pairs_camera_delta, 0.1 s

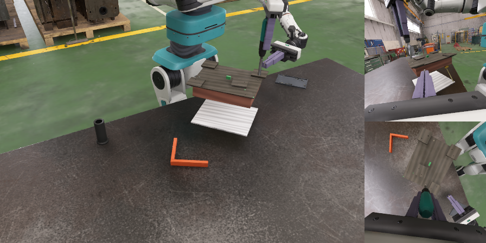R 305 -281 1167, -1 80 60, 8 -60 80, 27. L 359 -245 1375, -74 51 -45, -67 -44 60, 2. Base. Camera 802, 0 -81 -59

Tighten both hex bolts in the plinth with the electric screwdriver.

R: position x=-2 y=-4 z=+0 rotation rx=-0.2 ry=+0.1 rz=-0.1 grip=-10 | L: position x=-2 y=-2 z=+1 rotation rx=-0.2 ry=+0.0 rz=-0.2 grip=-2 | base forward=-34 left=+0 turn_left=-0.1
